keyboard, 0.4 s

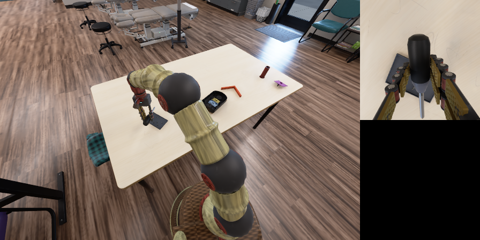R -206 691 517, 6 99 -15, -99 8 12, 36. Base. Camera 793, 0 81 59, 100 0 0

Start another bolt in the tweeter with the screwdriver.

> d81 r34 w39 k2 q15 l10 x36
